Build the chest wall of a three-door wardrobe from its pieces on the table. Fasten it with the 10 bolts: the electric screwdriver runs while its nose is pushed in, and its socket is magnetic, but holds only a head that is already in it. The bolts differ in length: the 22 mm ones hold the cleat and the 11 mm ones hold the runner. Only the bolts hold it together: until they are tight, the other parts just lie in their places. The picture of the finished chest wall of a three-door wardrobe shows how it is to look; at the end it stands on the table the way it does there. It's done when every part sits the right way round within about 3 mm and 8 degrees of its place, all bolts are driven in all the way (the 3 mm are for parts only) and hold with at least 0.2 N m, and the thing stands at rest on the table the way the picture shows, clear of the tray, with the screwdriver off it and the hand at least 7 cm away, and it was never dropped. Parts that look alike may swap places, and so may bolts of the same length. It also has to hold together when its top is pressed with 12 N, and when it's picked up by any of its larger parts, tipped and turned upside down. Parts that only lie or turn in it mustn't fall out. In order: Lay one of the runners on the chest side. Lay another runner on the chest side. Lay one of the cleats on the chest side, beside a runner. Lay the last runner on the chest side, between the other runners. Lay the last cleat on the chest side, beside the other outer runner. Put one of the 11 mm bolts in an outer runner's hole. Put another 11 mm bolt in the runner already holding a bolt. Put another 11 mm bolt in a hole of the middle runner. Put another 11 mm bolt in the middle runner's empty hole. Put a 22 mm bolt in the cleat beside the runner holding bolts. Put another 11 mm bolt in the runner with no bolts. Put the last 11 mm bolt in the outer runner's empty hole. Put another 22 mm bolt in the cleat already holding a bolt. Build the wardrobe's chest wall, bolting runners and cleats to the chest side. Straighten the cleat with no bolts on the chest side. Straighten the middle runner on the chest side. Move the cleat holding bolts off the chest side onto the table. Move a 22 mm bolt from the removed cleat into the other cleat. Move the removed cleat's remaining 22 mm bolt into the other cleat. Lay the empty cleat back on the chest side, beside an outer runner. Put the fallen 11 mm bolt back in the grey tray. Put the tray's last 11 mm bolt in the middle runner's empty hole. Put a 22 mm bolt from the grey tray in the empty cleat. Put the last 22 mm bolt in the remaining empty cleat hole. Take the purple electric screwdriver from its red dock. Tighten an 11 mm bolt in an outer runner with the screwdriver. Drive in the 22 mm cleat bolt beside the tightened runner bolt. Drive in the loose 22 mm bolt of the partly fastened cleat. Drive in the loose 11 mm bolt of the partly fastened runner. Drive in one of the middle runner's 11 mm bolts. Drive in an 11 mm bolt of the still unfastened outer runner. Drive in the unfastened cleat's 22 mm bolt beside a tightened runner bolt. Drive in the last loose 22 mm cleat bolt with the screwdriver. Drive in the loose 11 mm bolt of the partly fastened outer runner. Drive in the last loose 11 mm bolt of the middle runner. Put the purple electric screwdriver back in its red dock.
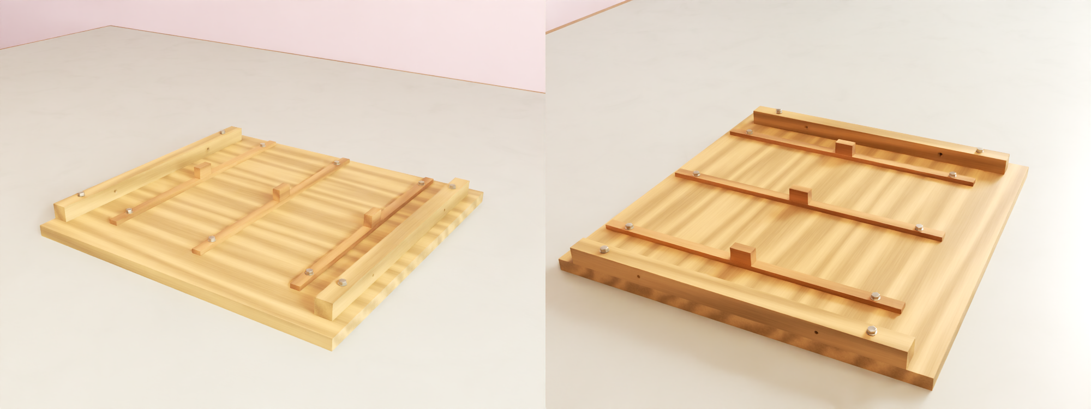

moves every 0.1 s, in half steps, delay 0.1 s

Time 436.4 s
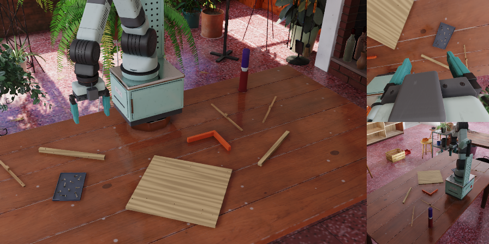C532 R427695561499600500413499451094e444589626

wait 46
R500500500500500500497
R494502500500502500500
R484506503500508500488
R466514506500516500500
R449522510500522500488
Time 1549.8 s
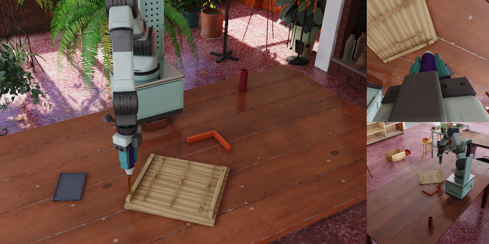C532 R458726540500600499454499411035e452610599

hold
hold
R500508502
hold
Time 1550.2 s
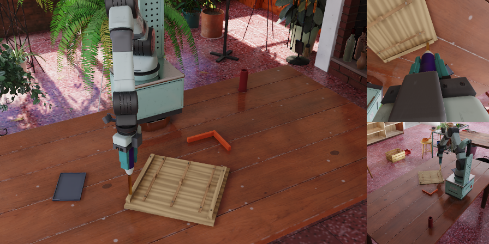C532 R458727540500600499454499411035e452610599

R500508502
hold
R500508502
hold
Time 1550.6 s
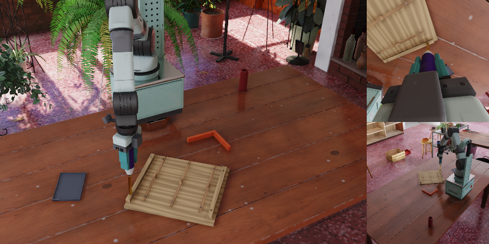C532 R458727540500600499454499411035e452610598

R500508502
hold
R500508502
hold
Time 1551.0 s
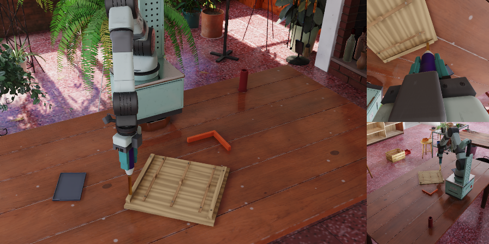C532 R458727540500600499455499411035e452611598

hold
R500510502
hold
R500508502
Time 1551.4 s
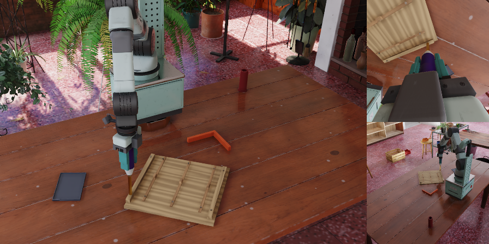C532 R458727540500600499454499411035e452611598

hold
hold
hold
hold
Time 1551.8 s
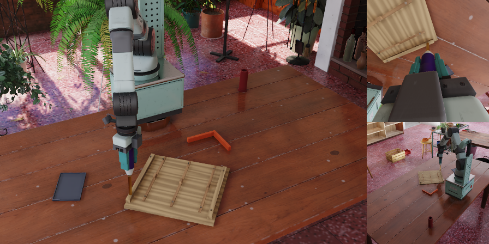C532 R458727540500600499454499411035e452611598

hold
hold
hold
hold
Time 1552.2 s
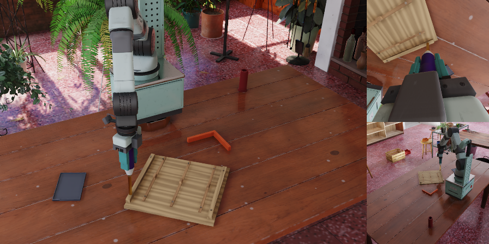C532 R458727540500600499454499411035e452611598

hold
hold
hold
hold
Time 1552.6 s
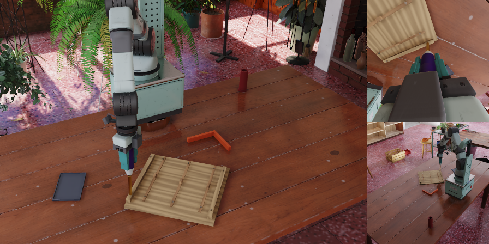C532 R458727540500600499454499411035e452611598

hold
hold
R500506504
R500500504
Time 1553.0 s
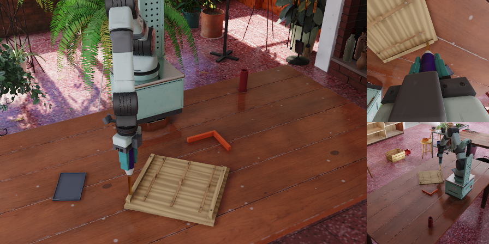C532 R458727540500600499454499411035e452611598

R500498504
hold
hold
hold
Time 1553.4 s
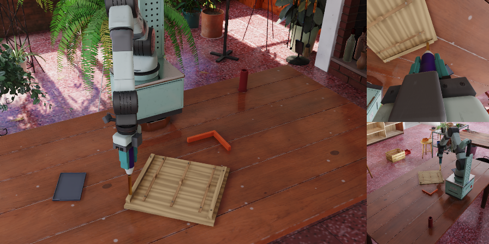C532 R458726541500600499454499411035e452610599

hold
hold
hold
hold
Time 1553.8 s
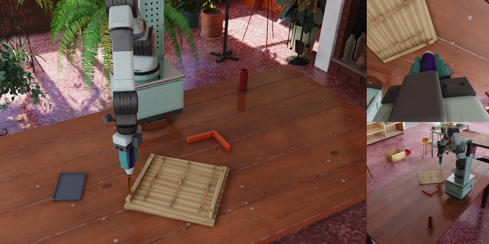C532 R458726541500600499454499411035e452610599

R500508502
R500512502
hold
hold
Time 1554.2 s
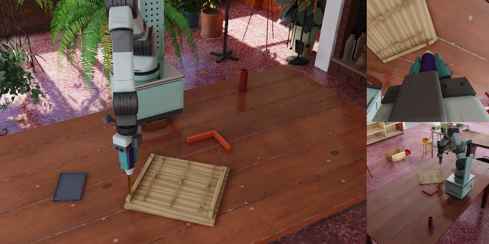C532 R458727540500600499455499411035e452610598

hold
hold
R500508504
hold
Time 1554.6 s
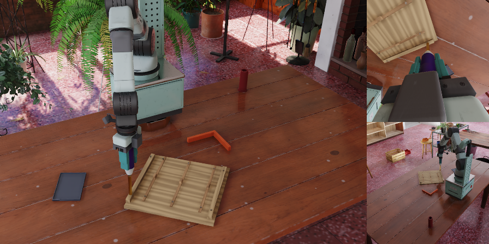C532 R458727540500600499454499411035e452610598

hold
hold
hold
hold
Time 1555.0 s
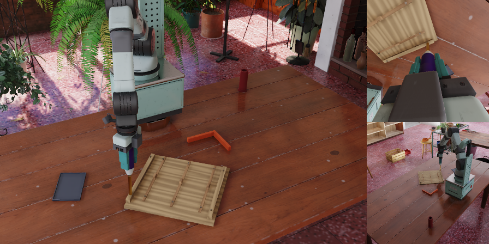C532 R458727541500600499454499411035e452610598

hold
hold
hold
hold
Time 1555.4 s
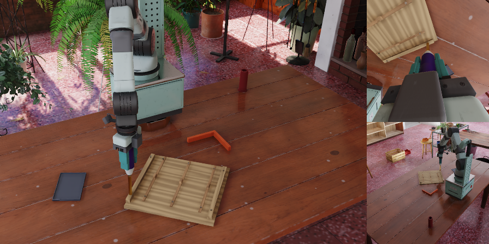C532 R458727541500600499454499411035e452610598

R502504502
R502500504
hold
R500504504502498500500
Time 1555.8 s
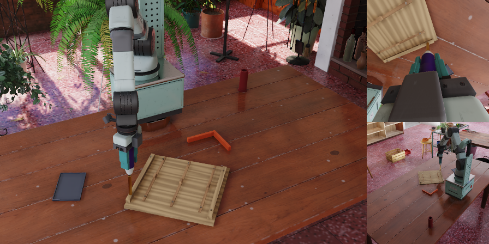C532 R458726541500600498454498411035e452610599

R500504502502496500500
R500504502502494500500
hold
hold
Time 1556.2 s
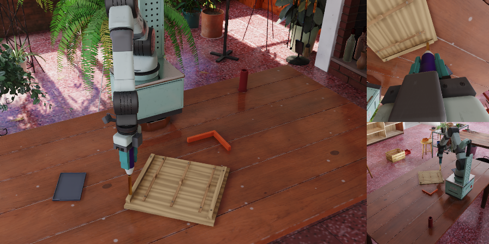C532 R458726541500600499457499410035e452610599

hold
hold
hold
hold
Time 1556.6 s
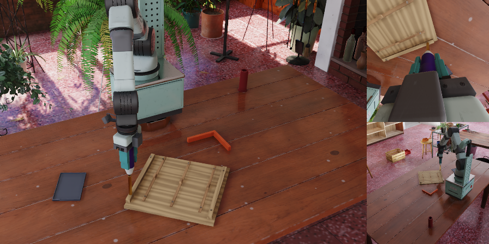C532 R458726541500600499457499410035e452610599

hold
R500502504
R500490502502498500500
R500474500502496500500
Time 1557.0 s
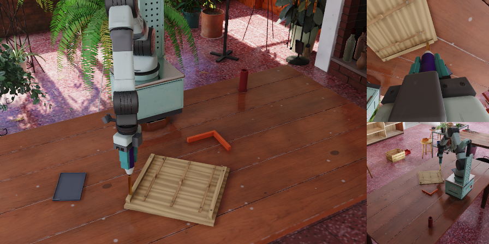C532 R458726541500600499457499410035e452610599

R502472498
hold
R500496500
hold
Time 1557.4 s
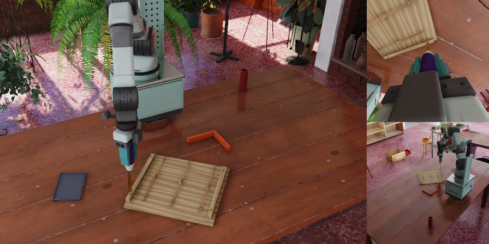C532 R458723541500600500459499409035e451608600

hold
hold
hold
hold
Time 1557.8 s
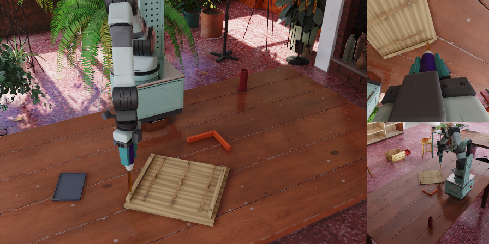C532 R458723541500600499459499409035e451608600

hold
hold
hold
hold
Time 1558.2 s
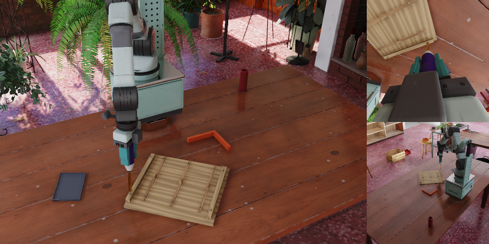C532 R458723541500600499459499409035e451608600

hold
R502492506
R505484514
R514478531
R524476554500502500500
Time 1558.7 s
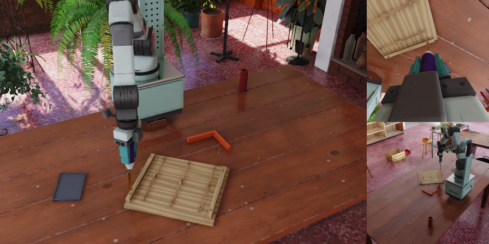C532 R459721542500600499459499409035e452607601

R532480578500504500500
R533486598
R535496604502504500500
R537500602502504500500
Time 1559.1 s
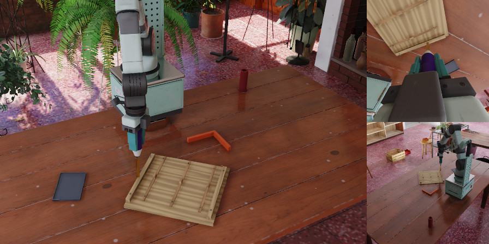C532 R464718557500600499457499410035e455598611

R539502600502504500500
R537502596502504500500
R532504586
R525504576
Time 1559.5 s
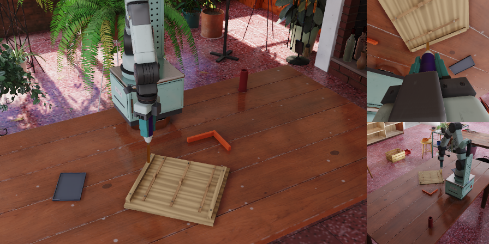C532 R472718578500600500454500411035e460591621

R520502557500500500500
R512500535
R507498518
hold
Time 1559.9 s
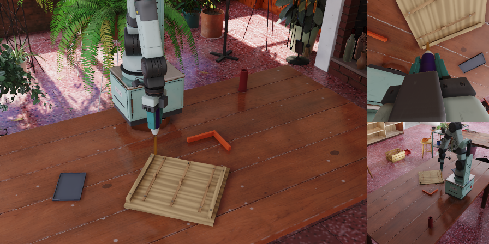C532 R477719590500600499454499411035e464588626

hold
hold
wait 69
R498500500
R494502502
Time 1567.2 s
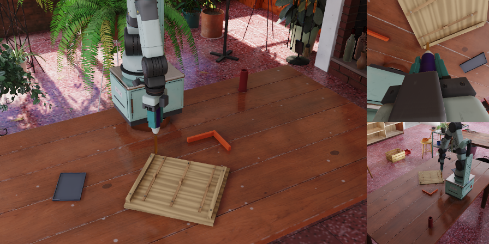C532 R477719591500600500454500411035e464588627

R486504505
R478508508
R476510508
R484510507
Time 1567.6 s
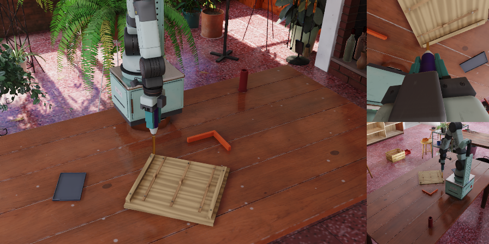C532 R475721592500600500454500411035e463588626

R490508505
hold
hold
hold
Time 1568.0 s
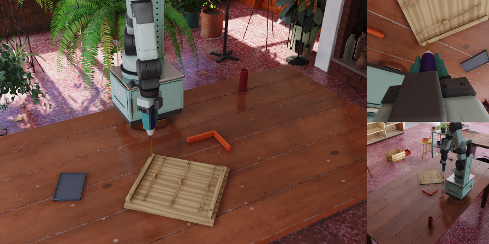C532 R472722593500600500454500411035e462589625

hold
hold
hold
hold
hold
hold
R500498502
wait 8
R500502500
R500506502
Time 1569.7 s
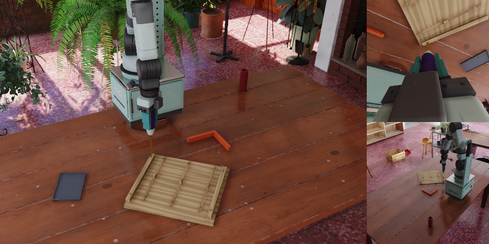C532 R472722593500600500454500411035e462589625

R500508502
R500506500
R500506500
R500506500
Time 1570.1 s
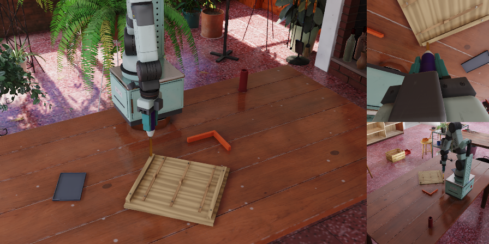C532 R472724593500600500454500411035e462590623

R500506500
hold
hold
R498506502
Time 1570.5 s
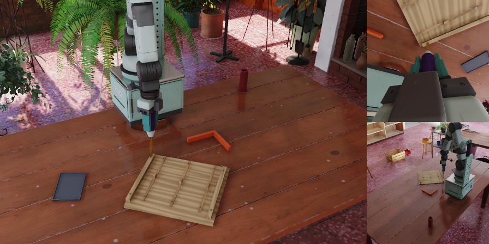C532 R472724593500600499454499411035e462590623

hold
hold
hold
R500506502
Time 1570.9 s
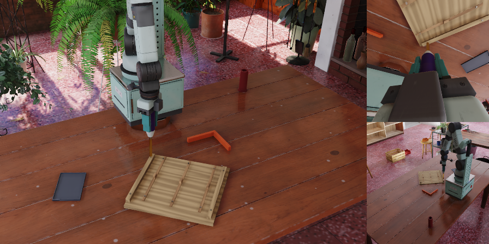C532 R472725593500600499454499411035e463590623

hold
hold
hold
R502506500
